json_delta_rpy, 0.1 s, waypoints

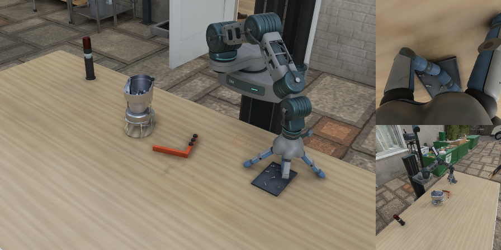R 444 370 -8, 1 1 -100, 90 44 1, 0, tips 0 -9 128, 126 0 136, 0 9 128, -127 0 136. Base. Camera 1530 742 888, -68 -49 -54, -60 80 3

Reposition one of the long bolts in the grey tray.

{"arm": {"position": {"x": -0.5, "y": -1.6, "z": -5.1}, "rotation": {"roll": -0.3, "pitch": 0.2, "yaw": 0.2}, "thumb": {"thumb_x": 0.0, "thumb_y": 1.1, "thumb_z": -0.5}, "index": {"index_x": -6.0, "index_y": 0.0, "index_z": 6.0}, "middle": {"middle_x": 0.0, "middle_y": -1.7, "middle_z": -2.4}, "ring": {"ring_x": 5.6, "ring_y": 0.0, "ring_z": 4.6}}}
